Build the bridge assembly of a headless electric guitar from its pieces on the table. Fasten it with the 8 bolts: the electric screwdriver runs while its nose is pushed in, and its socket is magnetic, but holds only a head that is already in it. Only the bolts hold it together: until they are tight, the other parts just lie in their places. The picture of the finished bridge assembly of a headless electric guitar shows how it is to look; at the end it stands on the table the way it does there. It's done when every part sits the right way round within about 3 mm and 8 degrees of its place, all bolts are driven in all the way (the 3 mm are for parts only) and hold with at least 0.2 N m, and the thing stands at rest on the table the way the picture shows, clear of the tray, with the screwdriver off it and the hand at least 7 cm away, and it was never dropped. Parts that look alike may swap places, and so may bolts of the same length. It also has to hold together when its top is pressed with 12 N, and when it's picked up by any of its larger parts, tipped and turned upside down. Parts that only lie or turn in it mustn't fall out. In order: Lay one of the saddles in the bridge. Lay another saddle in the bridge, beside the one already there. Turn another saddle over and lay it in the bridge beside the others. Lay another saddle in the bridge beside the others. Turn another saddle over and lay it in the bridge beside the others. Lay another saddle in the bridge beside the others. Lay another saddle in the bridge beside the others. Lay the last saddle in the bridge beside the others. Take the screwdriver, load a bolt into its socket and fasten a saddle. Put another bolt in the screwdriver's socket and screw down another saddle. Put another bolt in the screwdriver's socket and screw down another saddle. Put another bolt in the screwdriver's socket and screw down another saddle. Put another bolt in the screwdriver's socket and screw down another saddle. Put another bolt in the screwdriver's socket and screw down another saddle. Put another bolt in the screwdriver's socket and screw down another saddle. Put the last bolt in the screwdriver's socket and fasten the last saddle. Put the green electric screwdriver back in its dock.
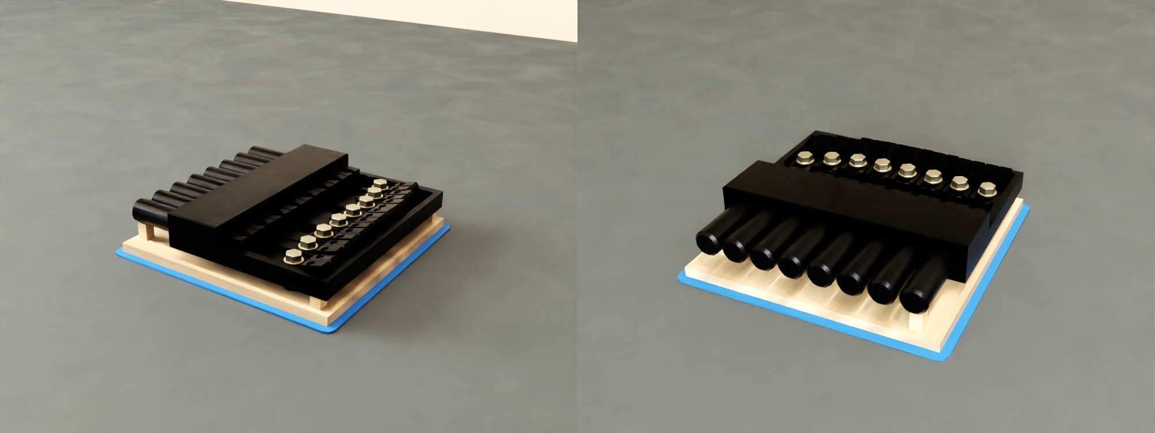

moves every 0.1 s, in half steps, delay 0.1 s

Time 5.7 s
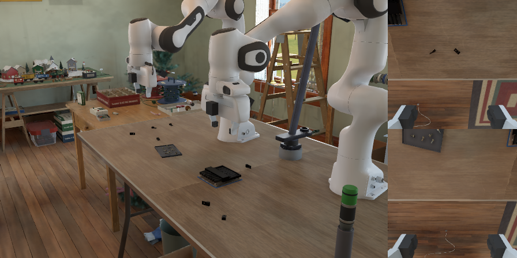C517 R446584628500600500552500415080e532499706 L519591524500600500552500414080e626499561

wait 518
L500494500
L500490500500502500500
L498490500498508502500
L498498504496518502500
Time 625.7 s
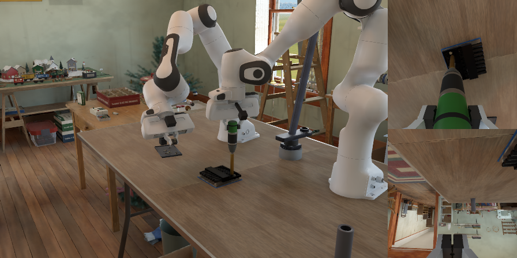C517 R479621581534562429590500543002e499516695 L533611592500600500404500472035e632498572

hold
hold
hold
hold
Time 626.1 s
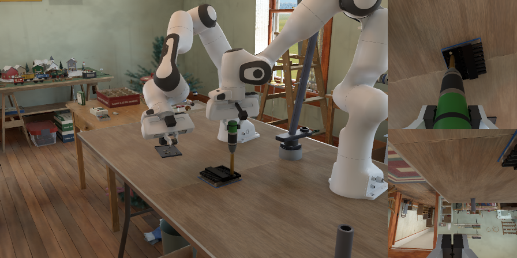C517 R479621581534562429590500543002e499516695 L533611592500600500404500472035e632498572

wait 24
L500506500
L500504500
L500500500
L502494500
L500482500e508498492
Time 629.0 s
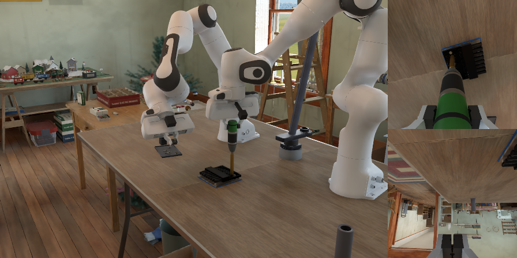C517 R479621581534562429590500543002e499516695 L533610592500600500404500472035e632498572

L496470498
L482448495
L470436493
L456430488
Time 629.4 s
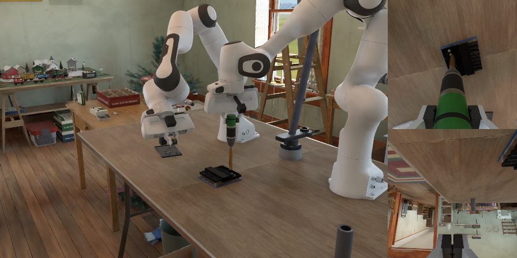C517 R479621581534562429590500543002e499516695 L531603591500600500404500472035e635498571

L445428486
L435428485
L427428485
L423428485
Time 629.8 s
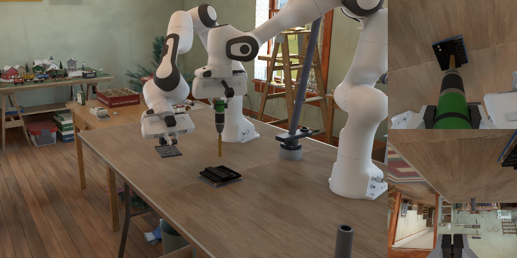C517 R479621581534562429590500543002e499516695 L519588589500600500404500472035e632498570

L423428485
L423432485
L421436481
L419444479
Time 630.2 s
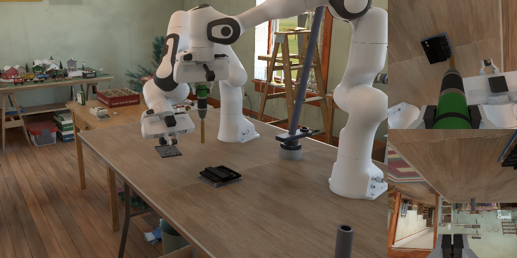C517 R479621581534562429590500543002e499516695 L503574585500600500404500472035e621499568

L417450479
L425464481
L437478485
L456490492
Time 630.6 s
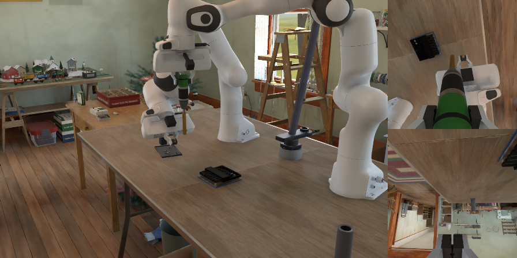C517 R479621581534562429590500543002e499516695 L487565581501600500404501472035e607504566

L476496497
L490498500
hold
hold
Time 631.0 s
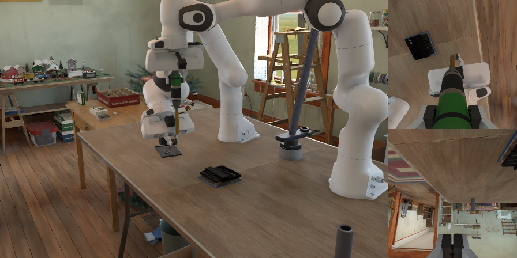C517 R479621581534562429590500543002e499516695 L482564580500600500404500472035e601507566

L500498500
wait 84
R502498500500498500500
R504498500500496500500
R504496500500494500500
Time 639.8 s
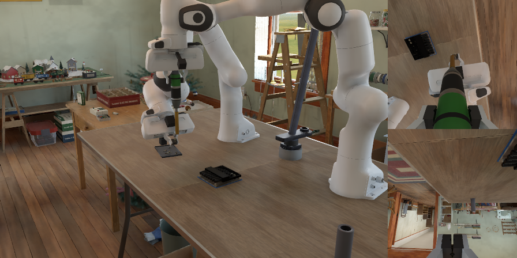C517 R479621581534562429590500544002e499516695 L482564580500600500404500472035e601507565

R506494502500492500500
R508492502500488500500
R510492500500490500500
R506490500500498498500
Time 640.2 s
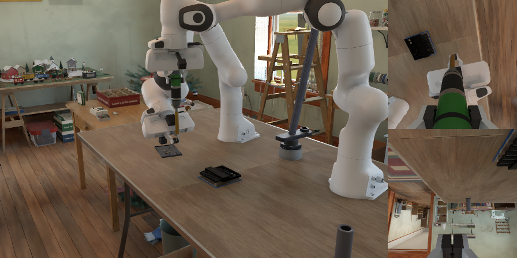C517 R481620581539562432587500549002e500515695 L482564580500600500404500472035e601507565

R502488500500508500500
R500490500500512500500
R502492500500512500500
R502492500500512500500
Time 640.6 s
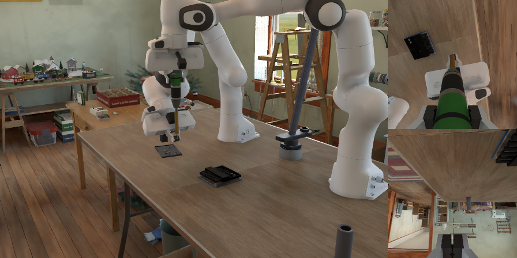C517 R481618581537562430589500547002e502514695 L482564580499600500404500472035e601507565

R500492500500512500500
R500494498500510500500 L500504502
R500496498
hold
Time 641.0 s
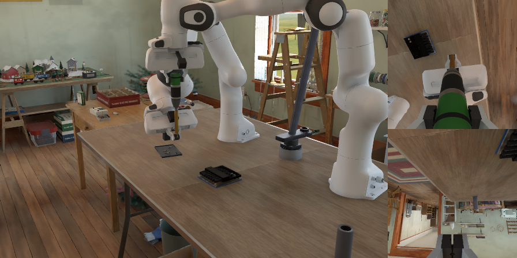C517 R481617581531562428592500539002e504512696 L482563580499600501404499472035e601506565

hold
hold
hold
Re383570575
hold
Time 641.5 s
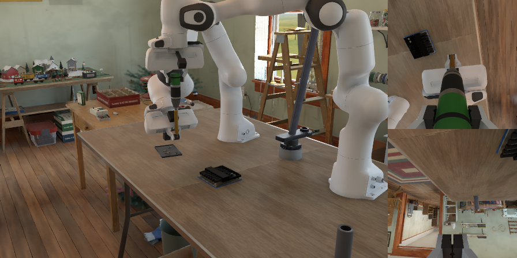C517 R481617582530563428592500538002e504512696 L482563579499600501404499472035e601506565

R498492498500500504500 L502496500500500500500
L500494496
R500498500500500500500
hold
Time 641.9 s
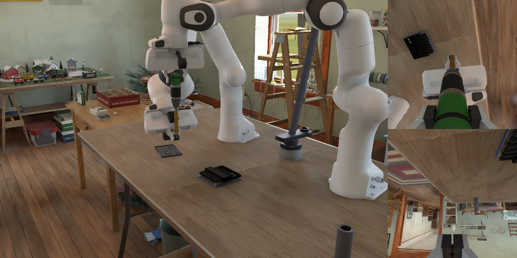C517 R481617582530563429592500538002e502513697 L482563579499600501404499472035e602506565

hold
hold
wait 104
R500502500
R500504500
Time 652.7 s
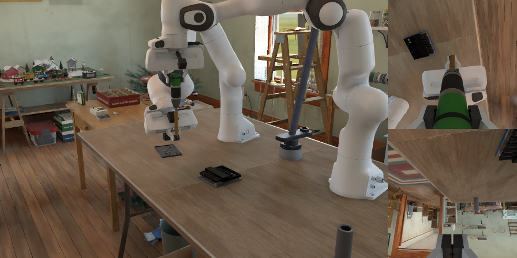C517 R481617582530563428592499538002e501513697 L482563579499600501404499472035e602506565

R500508500
R498510502
R496514510
R493514520502500498500
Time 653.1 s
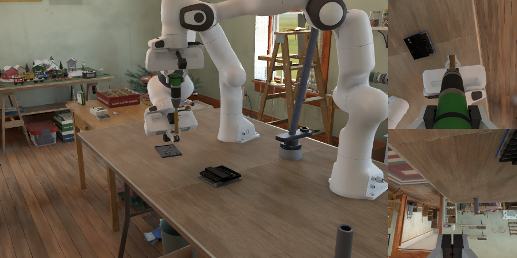C517 R481619582530563428592499538002e500514697 L482563579499600501404499472035e602506565

R491520534506506492500
R490522548513512485500
R487526568523522475500
R489530582533530465500
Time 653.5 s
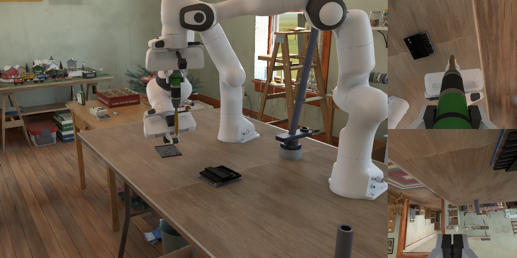C517 R479623589531564430594492534002e500514699 L482563579499600501404499472035e602506565

R490534592540540460500
R494538600546546456500
R496536600548548456500
R496536596550550456500
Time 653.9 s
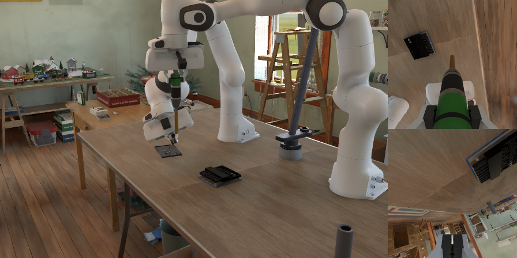C517 R477630607533573440591459500002e507509701 L482563579499600501404499472035e602506565

R494534596550552460500
R492536598552552462500
R488536600551554466500
R486538604551556468500
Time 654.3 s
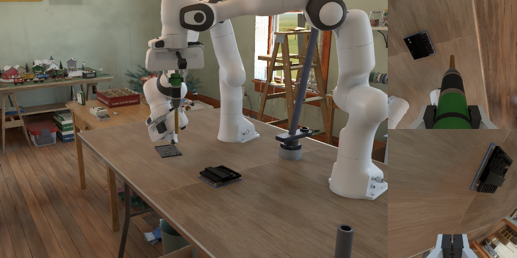C517 R476637628536581454566443451002e512506702 L482563579499600501404499472035e602506565

R490536604551558472500
R494534604553558474500
R496532600553558478500
R494534598553558480500
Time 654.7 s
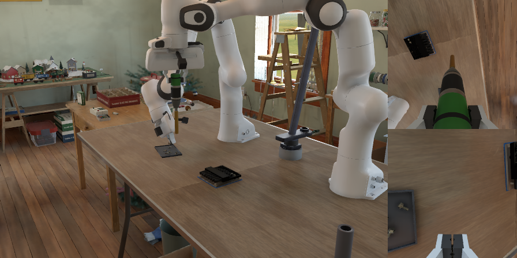C517 R474645650538587470524460412002e512506704 L482563579499600501404499472035e602506565

R493536586547552484500
R491536570538544490500
R492536550528530495500
R495538530518518497500
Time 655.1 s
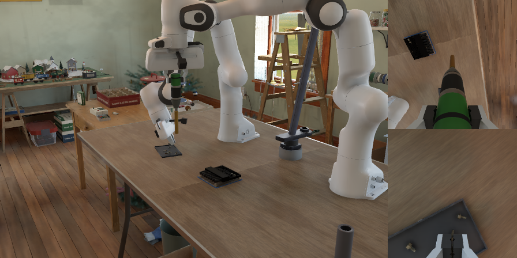C517 R473652668541590485483491402002e508507705 L482563579499600501404499472035e602506565

R497534514508508498500
R498528504
R500518500
R500512498
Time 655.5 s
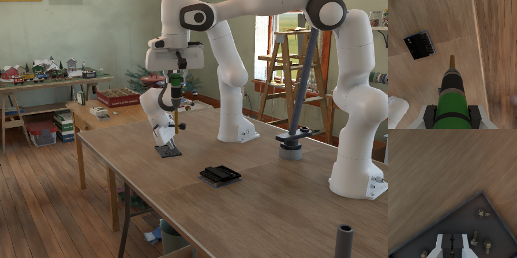C517 R472659672541590488474499403002e502511704 L482563579499600501404499472035e602506565

R500506498
R500504500
hold
R500502500502500500515
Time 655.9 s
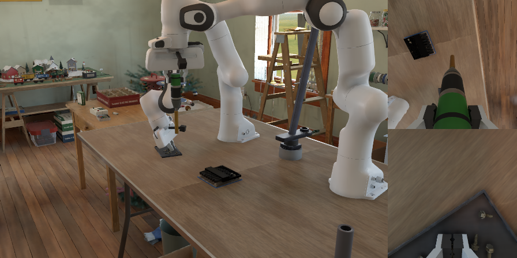C517 R472661672541591489474499403002e501512704 L482563579499600501404499472035e602506565

R500500500502500500510
R502500500500500500500
hold
hold
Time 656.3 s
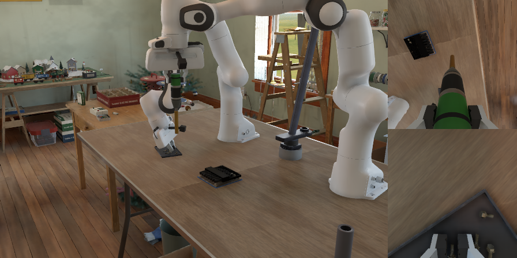C517 R472661672541591489474500403012e501512704 L482563579499600501404499472035e602506565

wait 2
R500496500
R500490502
R498484502502500506500
R494484500504500512497
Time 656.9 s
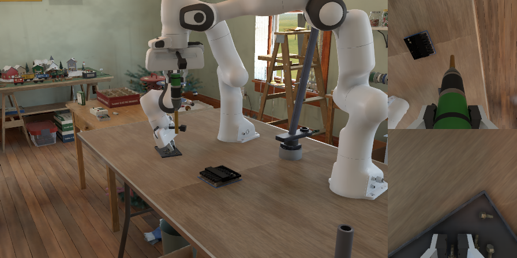C517 R472660672541591489474500403012e502511704 L482563579499600501404499472035e602506565

R494490500505500522506
R494498504509500528500
R494500504509500528500
R496500500505500522500
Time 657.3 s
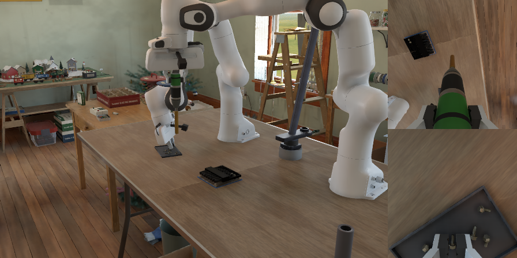C517 R471658673528596492474500403008e507509703 L482563579499600501404499472035e602506565

R498500500503500514500
hold
hold
hold
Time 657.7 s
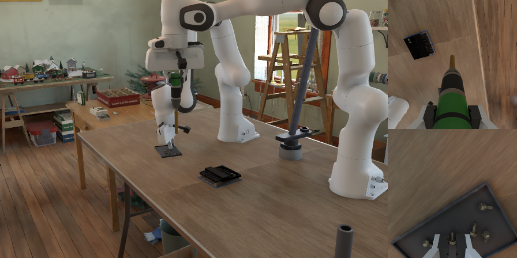C517 R471658673517598495474500404008e508508701 L482563579499600501404499472035e602506565

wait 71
R500502500
R500506500500502500500
R500510500500504500500
R500512500500504500500
R500512498
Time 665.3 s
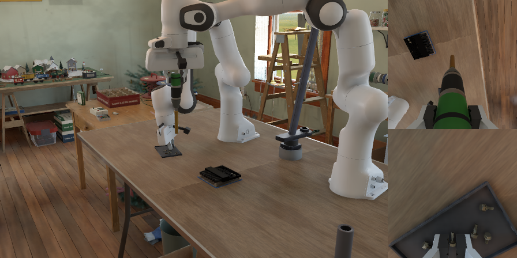C517 R470659673517598495473500404008e507509701 L482563579499600501404499472035e602506565

R500510498500502500500
R502508500
hold
hold
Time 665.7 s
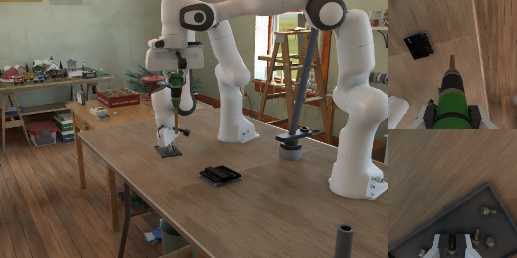C517 R471661672517598495471500404008e505510700 L482563579499600501404499472035e602506565

R500500500500500502492
hold
R500500500500500500500
hold
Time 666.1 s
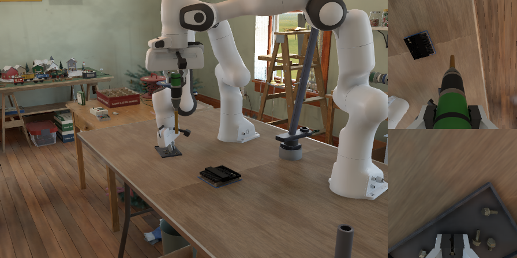C517 R471661673516599495471500404003e505510700 L482563579499600501404499472035e602506565

hold
hold
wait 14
R500496498
R502488498
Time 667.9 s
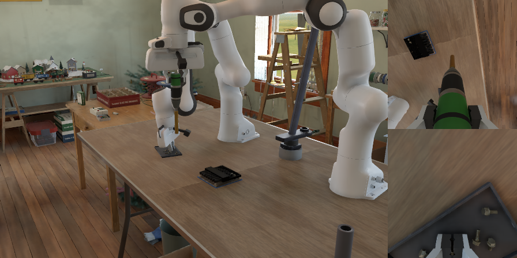C517 R471661673516599495471500404003e505510700 L482563579499600501404499472035e602506565

R502478492496496500500
R503468484492488500500
R503456468486476497500
R506448452478466497500
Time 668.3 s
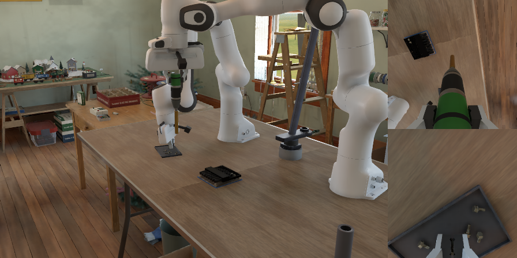C517 R471656670517598492477496403003e509508702 L482563579499600501404499472035e602506565

R509444434468454499500
R511444420462444500500
R512444410458440504500
R510448406454440508500
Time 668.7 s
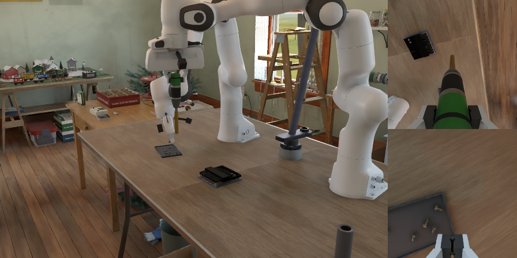C517 R473644656522595476513473404003e518503704 L482563579499600501404499472035e602506565

R508454404451440512500
R508458404449440514500
R506460404449442518500
R504462406447444522500
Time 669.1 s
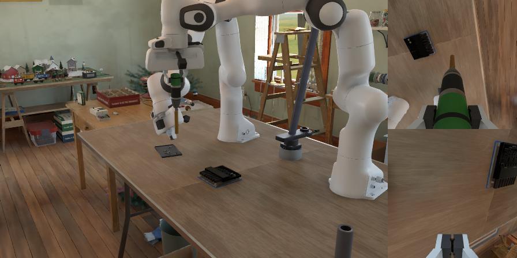C517 R475635636529585456554448434003e520503704 L482563579499600501404499472035e602506565

R506464402445446526500
R508466400445450528500e473514487
R510470398445454532500
R510474398445456534500
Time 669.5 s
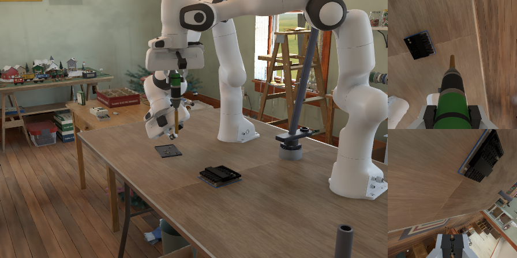C517 R477627615535571438582445484003e516505702 L482563579499600501404499472035e602506565

R508480400442458538500
R506484402442462540500
R506488408444470538500
R507488416451474534500
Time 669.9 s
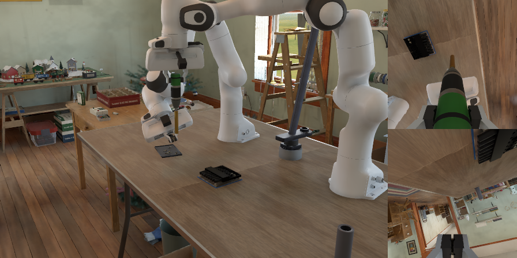C517 R478623595538553424592473528003e506510698 L482563579499600501404499472035e602506565

R509488432463482527500
R512490448473490519500
R511494466486496509500
R507498482494498504500
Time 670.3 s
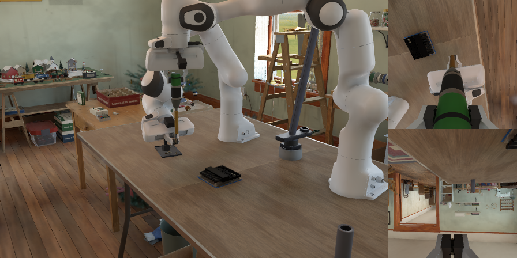C517 R480621581540540417590499543003e498517695 L482563579499600501404499472035e602506565

hold
hold
hold
hold
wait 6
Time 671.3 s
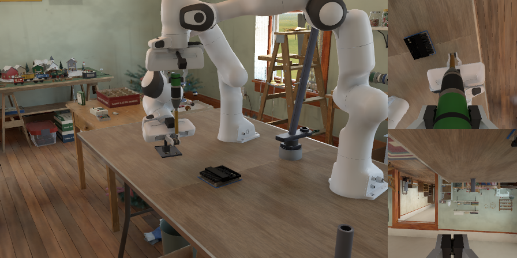C517 R481620580540539417590500543003e497518694 L482563579499600501404499472035e602506565

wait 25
R502498500500504500500
R502492502500508500500
R502486502500514500500
R500480500500518500500
R502482500500518500500
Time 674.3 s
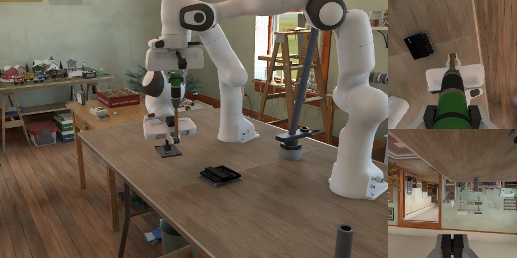C517 R481619580535539415592501538003e499516695 L482563579499600501404499472035e602506565

R500486500500516502500
R500488500500514500500
R500490500500512500500
R500492502500512500500
